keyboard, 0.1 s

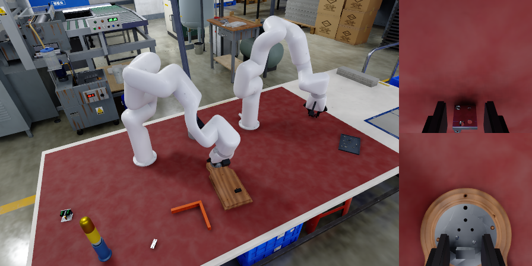R 45 802 838, -16 87 46, 95 1 31, 30. L 660 818 1244, 14 97 21, -83 0 55, 36. Camera 858, -3 60 80, 100 6 0

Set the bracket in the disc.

L> x23
